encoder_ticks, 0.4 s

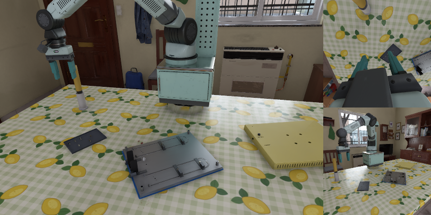R joints 26 49 -50 92 42 60 76, 281 -475 999, 1 1 -100, -26 97 0, 60. Camera 1001 154 1282, -85 -25 -46, -26 96 -4
2344,2600,1479,3100,2527,2725,2913,60

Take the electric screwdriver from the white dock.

2456,2583,1456,3077,2504,2766,2861,60
